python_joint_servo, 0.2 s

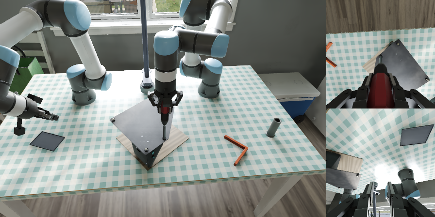R joints -18 14 80 60 83 10, 529 -400 1053, -50 28 -82, -50 -87 1, 29. L joints 23 15 76 91 90 20, 562 61 1088, 0 0 -100, -6 -100 0, 33. Camera 1165 -8 1638, -74 7 -67, 9 100 1
right.servo_j([-0.313, 0.245, 1.403, 1.049, 1.447, 0.172])
right.gripper.move(0.029)
left.servo_j([0.401, 0.258, 1.329, 1.595, 1.569, 0.345])
left.gripper.move(0.033)

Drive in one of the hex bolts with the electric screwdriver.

left.servo_j([0.403, 0.257, 1.341, 1.606, 1.570, 0.347])
left.gripper.move(0.000)
